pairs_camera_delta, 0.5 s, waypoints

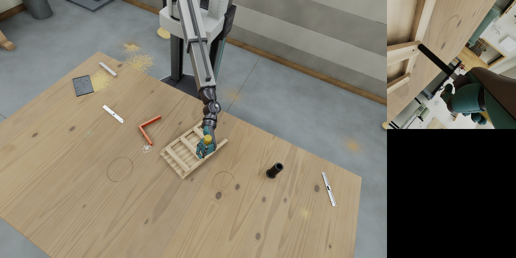R 11 114 893, -74 60 -32, 67 71 -21, 0, tips 35 65 102, 19 31 74, 5 28 74, -9 26 68, -21 27 68. Base. Camera 943, 7 -54 -84

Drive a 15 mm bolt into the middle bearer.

position x=+0 y=+1 z=+4 rotation rx=-0.1 ry=-0.4 rz=+0.1 thumb thumb_x=-2 thumb_y=+1 thumb_z=+0 index index_x=+2 index_y=-1 index_z=-6 middle middle_x=+0 middle_y=+0 middle_z=+0 ring ring_x=+1 ring_y=+2 ring_z=-10 little little_x=+4 little_y=+1 little_z=-15
